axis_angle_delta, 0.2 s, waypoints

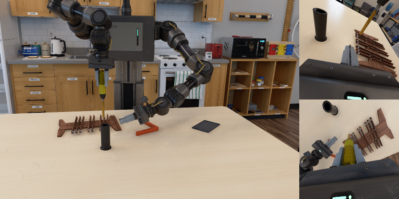R 539 -56 255, 0 1 -100, -17 -99 -1, 29. L 547 35 76, 25 -92 -31, -94 -31 16, 2. Base. Camera 1677 187 503, -96 -2 -27, -3 100 2

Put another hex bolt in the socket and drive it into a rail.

right position: -0.1 -0.1 0.1; rotation: -0.58 0.10 -0.81 0.7; gripper: 0.0
left position: -0.8 -3.9 -0.6; rotation: -0.31 -0.93 -0.21 9.1; gripper: 0.0
base: 0.0 0.0 0.0
